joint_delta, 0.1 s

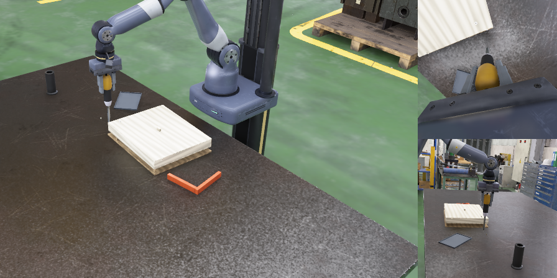R joints 12 40 69 0 71 -96, 566 -108 164, 0 0 -100, 99 -12 0, 36. Torso joints 430. Base. Camera 1511 1389 1062, -60 -60 -54, -73 68 5

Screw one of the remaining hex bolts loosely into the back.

R497501499496502649464
